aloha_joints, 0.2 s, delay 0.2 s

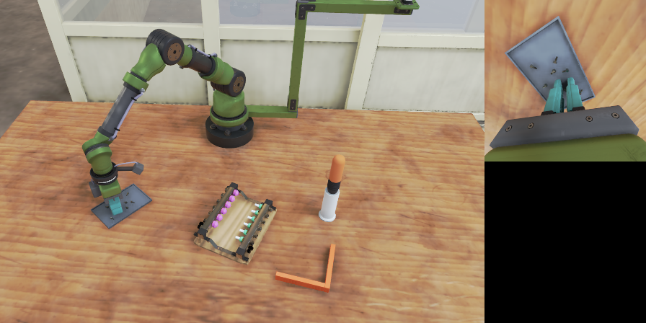R joints 36 44 -4 89 -12 56 3, 379 -299 15, 0 0 -100, 85 52 0, 12. Camera 1109 109 884, -74 -4 -68, -6 100 0
[0.622, 0.763, -0.063, 1.547, -0.205, 0.974, 0.058, 0.13]

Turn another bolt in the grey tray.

[0.622, 0.765, -0.063, 1.547, -0.204, 0.971, 0.059, 0.00]
